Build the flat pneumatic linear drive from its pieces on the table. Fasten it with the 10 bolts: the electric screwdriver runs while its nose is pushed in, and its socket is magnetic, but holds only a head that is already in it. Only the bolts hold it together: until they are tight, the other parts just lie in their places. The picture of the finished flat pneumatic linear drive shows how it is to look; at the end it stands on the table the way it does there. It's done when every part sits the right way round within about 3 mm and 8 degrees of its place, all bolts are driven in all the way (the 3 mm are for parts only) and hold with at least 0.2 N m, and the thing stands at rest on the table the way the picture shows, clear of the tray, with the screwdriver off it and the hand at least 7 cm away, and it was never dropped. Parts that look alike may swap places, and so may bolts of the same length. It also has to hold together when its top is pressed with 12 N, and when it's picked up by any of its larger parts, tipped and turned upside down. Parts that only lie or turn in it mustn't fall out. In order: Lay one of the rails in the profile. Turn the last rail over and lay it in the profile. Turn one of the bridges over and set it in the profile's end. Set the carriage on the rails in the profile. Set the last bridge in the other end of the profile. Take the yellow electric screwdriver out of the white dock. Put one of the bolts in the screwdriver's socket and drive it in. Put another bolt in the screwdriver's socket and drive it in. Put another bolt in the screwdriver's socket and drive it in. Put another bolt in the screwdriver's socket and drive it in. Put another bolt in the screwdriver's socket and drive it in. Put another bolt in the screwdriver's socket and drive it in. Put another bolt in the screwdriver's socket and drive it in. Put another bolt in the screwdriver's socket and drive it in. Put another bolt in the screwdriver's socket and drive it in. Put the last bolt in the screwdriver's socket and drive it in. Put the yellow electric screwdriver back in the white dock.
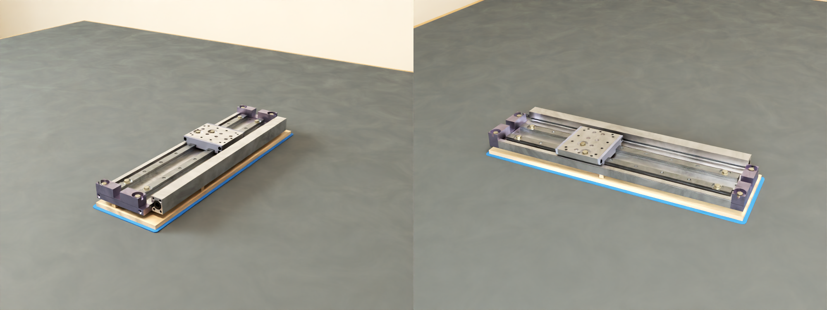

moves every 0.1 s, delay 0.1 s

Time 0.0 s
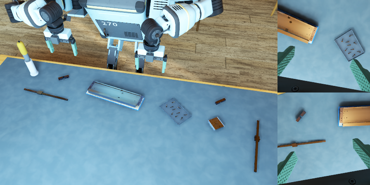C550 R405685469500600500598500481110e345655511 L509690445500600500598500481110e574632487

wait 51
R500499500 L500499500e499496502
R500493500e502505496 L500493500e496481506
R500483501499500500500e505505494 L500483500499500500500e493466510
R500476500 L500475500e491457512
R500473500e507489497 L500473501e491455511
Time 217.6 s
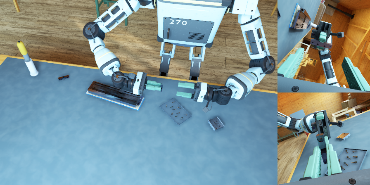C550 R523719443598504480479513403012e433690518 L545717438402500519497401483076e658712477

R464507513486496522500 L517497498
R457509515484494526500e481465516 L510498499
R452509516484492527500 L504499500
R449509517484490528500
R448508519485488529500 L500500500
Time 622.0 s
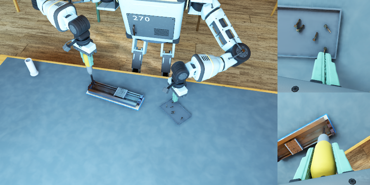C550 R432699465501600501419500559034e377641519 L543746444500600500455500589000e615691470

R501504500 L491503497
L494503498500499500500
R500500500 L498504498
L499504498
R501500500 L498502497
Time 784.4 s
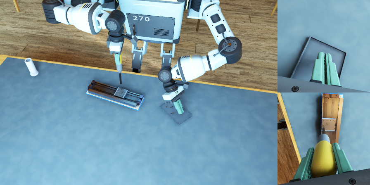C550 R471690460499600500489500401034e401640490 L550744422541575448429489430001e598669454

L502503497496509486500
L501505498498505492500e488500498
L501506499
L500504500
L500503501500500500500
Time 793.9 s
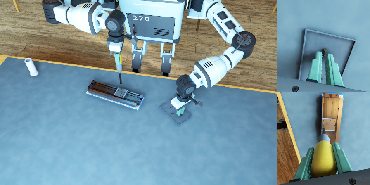C550 R471690460499600500489500401034e401640490 L548748424500600500420500440009e611666459

L500506500
L500503499499500500500
hold
hold
L500502500500500500491
hold
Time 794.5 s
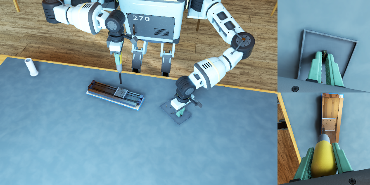C550 R471690460499600500489500401034e401640490 L548750424500600500420500440009e611667459

hold
hold
hold
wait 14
R500497500 L500499500
R501494500 L500496500
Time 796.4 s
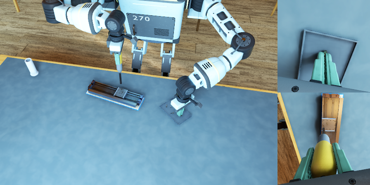C550 R471690460499600500489500401034e401640490 L548750424500600500420500440001e611667459

R502489499 L499492500500502501500
R504485499 L498490501499505503500
R509484496 L496489502499510507500
R516484493 L494488504498516510500
R525484488 L491489506496521514500
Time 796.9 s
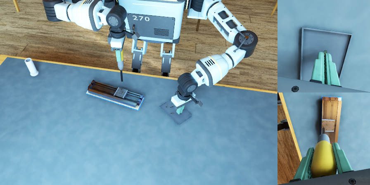C550 R475683458499600500489500401034e405637487 L546744424491600498412491453001e616665461

R533484484 L488490508494525517500
R539485483 L487491508492528519500e522501514
R542486482 L487491509490529520500
R543488481 L487491510487528519500
R543489480 L486491510485527519500
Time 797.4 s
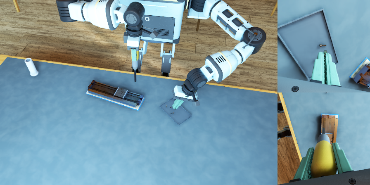C550 R494676450499600501489501401034e421633480 L540740428460592496408460499001e625666467

R539491481 L486491509483527519500
R535493483 L486490508481526519500
R529496486 L486490508479523519500
R523499489 L487490508478522519500
R516500492 L487489509477520518500
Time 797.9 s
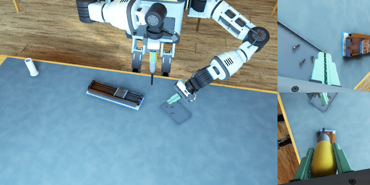C550 R513673442499600500489500401034e443630475 L532735433429570493438443554001e633671475

R510500495 L487489508475518518500e506530521
R505500498 L487489509474516518500
L489490509474514517500
R501499500 L488490508474512517500
R500499500 L488491509473511517500
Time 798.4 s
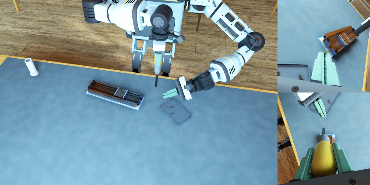C550 R517673440499600500489500401034e449630474 L525728438408537492479468592001e635688488

L488491508475509515500
L488491506479506512500
L487493504485504509500
L487496503491502506500
L489497502495501503500
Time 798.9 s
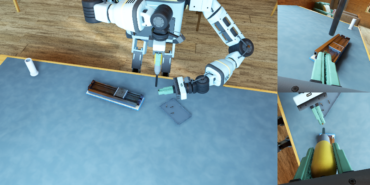C550 R517673440499600500489500401034e449631474 L519724440402516493492497600001e630701495

L492498501
L496499501
hold
hold
hold
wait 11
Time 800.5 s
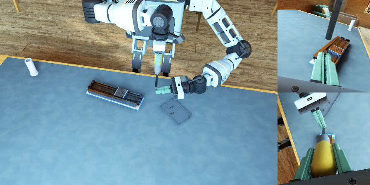C550 R517673440499600500489500401034e449631474 L516723441401515493492500600001e628703495

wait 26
L499498500
L499495500
L500491500
L500489499
L500489499
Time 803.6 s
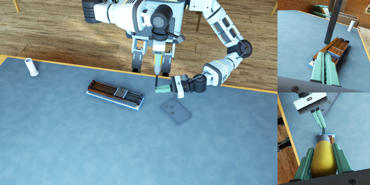C550 R517673440499600500489500401034e449631474 L516721441401515493492500600001e629702494

L499492499501500501500
L500494499
L500495499500500500500
R500499500500505500500
R500499500500515500500 L499498499
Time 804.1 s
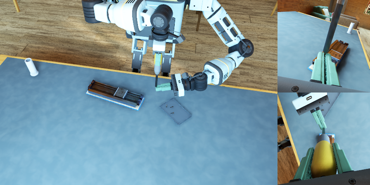C550 R517673440499600500488500401034e449630474 L516717440401515493492499600001e630700493

R500499500500522499500
R501499500500525499500 L498499500
R501500500500525499500 L499499502
R501500500500525499500 L500499503
R501500500500525499500 L501499503
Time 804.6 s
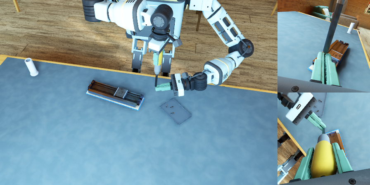C550 R517673440499600501445500417034e450629475 L516717440401515492492499600001e630700493

R500500500500525499500e498494502 L502499502
R500500500499525499500 L502499500
R500500500499526500500 L501499498
R500501500499526501500 L499500498
R500499500499525500500 L499498497
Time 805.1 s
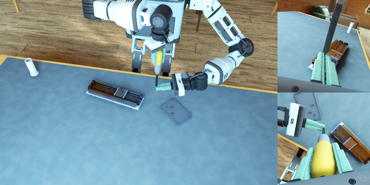C550 R517673440500600501415500448034e449627475 L516717440401515493493499600001e630699493

R500499501500524500500 L498498499
R500500501501525500500 L498498501
R500501501501525499500
R500500500500525499500 L500499501
R500500500500525499500 L500499501500500501500
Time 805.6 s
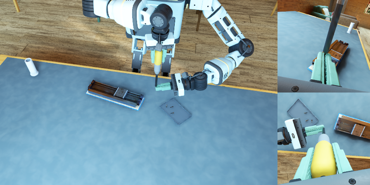C550 R516673440500600500400500492034e449625476 L516717440401515493493499600002e629699493

R501500500500526499500
R501500500500526499500 L500501500
R501499500500525500500
R501499500500525499500
R500499500500525499500
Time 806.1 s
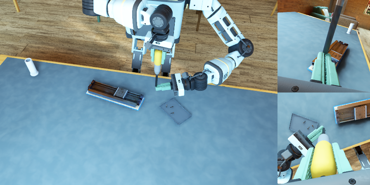C550 R517673440500600500408500538034e449624476 L516717440401514493493499600001e629700493

R500499500500520499500
R500499500500511499500
hold
hold
hold
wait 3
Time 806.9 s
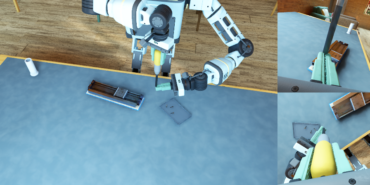C550 R517673440500600500419500559034e449623477 L516717440401514493493499600001e629700493

hold
hold
hold
hold
hold
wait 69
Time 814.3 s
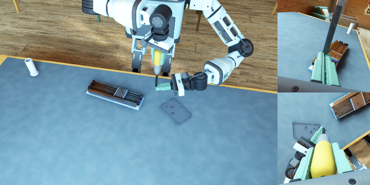C550 R517673440500600500419500559034e449623477 L516717440401514493493499600001e629700493

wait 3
L500501500500500500514
L500501500500500500511
hold
hold
L501500500
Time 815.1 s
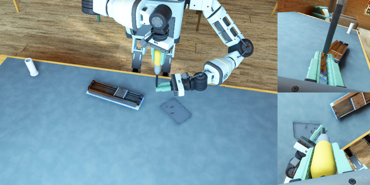C550 R517673440501600500419501559034e449623477 L516717440401514493493499600012e629700493

L503499500
L506500500500500499500
L509502500500500497500
R499499501 L511505500501500493500
R494500503 L512509499502500488500
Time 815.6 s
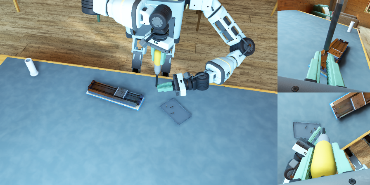C550 R517673440501600500419501559034e449623477 L519718440402517493492499600012e631699493

R488502505 L511512498503499483500
R479504509 L509515497504499478500
R471506514 L509517496505499475500
R462507518 L509518496505498473500
R456508521e454499513 L510519496505498472514
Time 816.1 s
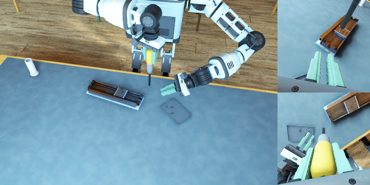C550 R506676445501600500419501559034e438623478 L525725439415552494490495599012e635683485

R454510522 L511518496505497472500
R453512522 L512518496504497472500
R452513521 L512518496504497472500
R452510520 L511516495503496472500
R453509519 L511515496503496472500
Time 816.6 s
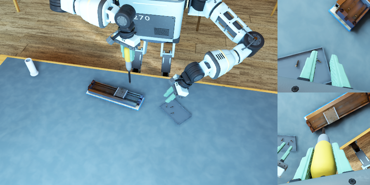C550 R481682456501600500419501559034e412625486 L531735437452588497481493598026e627676473

R454508518e462506529 L511515496503497473500
R454508519 L511516496502497475500
R454507521 L510516497502497479500
R455507523 L507514498501498485500
R456508523 L504512499501499491500
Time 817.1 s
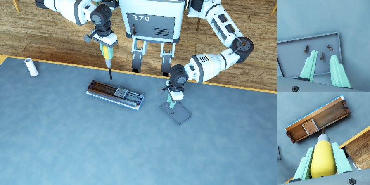C550 R455687466501600500419501559034e390630503 L536743434494600500473499596026e612675462

R455509521 L502508500500500496500
R457510518e476511541 L500504500500500498500
R465513515
R474515511
R483515508
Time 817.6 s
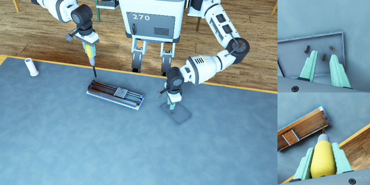C550 R432694476501600500419501559034e374638527 L537746434501600500473500596026e607676460

R491510504500500501500
R497508502
R500505501
R500502500
hold
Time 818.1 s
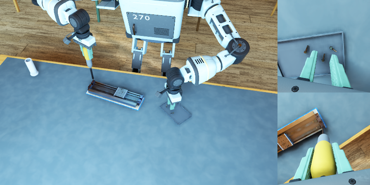C550 R430699477500600500419500559034e373641529 L537746434501600500473500596026e608676460

hold
hold
hold
hold
hold
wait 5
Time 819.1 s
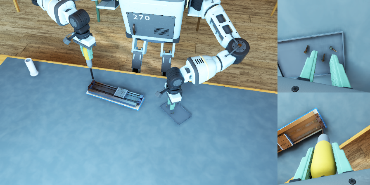C550 R430699477500600500419500559034e373641529 L537746434501600500473500596026e608676460

hold
hold
hold
hold
hold
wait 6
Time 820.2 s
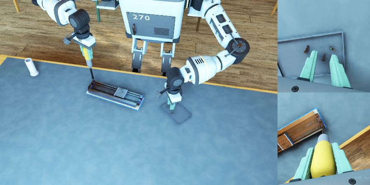C550 R430699477500600500419500559034e373641529 L537746434501600500473500596026e608676460

hold
hold
hold
hold
hold
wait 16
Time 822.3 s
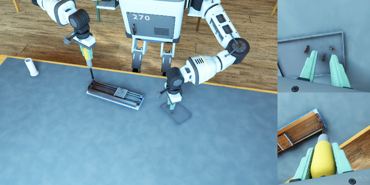C550 R430699477500600500419500559034e373641529 L537746434501600500473500596026e608676460

hold
hold
hold
hold
hold
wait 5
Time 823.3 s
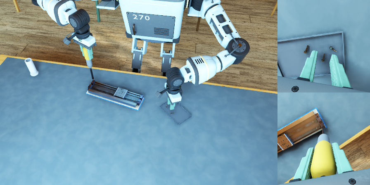C550 R430699477500600500419500559034e373641529 L537746434501600500473500596026e608676460

hold
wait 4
L500500501500500500483
R500501500
R501504499 L500501500500499500500
R501504499 L499502500500498501500
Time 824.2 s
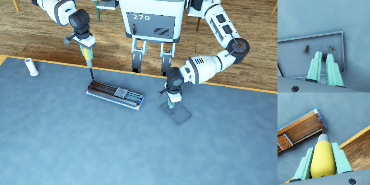C550 R430699477500600500419500559034e373641529 L537746434501600500473500596008e608676460

R501502500 L499502500500497501500
R500500500 L499502500499497500500
R500499499 L499503500499498500500
R501499499 L500505500500499500500
R502499500 L501506500
